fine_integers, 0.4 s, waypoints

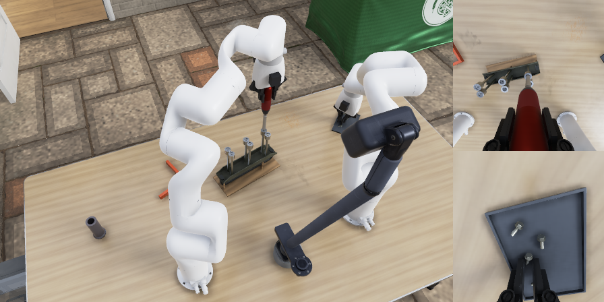R 486 -521 30, -5 10 -99, -88 -48 -1, 11. L 419 -82 397, -1 0 -100, 0 -100 0, 34. Camera -383 346 1256, 57 -19 -80, -35 -94 -2
48636,-52067,2973,-26476,15679,1407,1100,41879,-8229,39717,31369,-1,-164,3398

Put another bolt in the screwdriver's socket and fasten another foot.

48655,-52088,2961,-26548,15734,1385,0,41871,-8240,39840,31364,3,-154,0
